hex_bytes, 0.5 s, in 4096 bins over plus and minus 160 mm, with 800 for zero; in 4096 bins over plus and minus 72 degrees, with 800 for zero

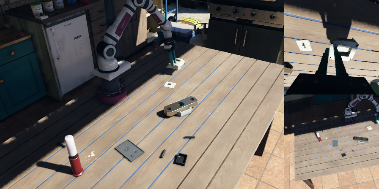R 166 780 1510, 20 98 -7, 51 -4 86, 17. Camera 860, -2 56 83, 100 4 0

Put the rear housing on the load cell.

55A3708088BA7DBBABFFE
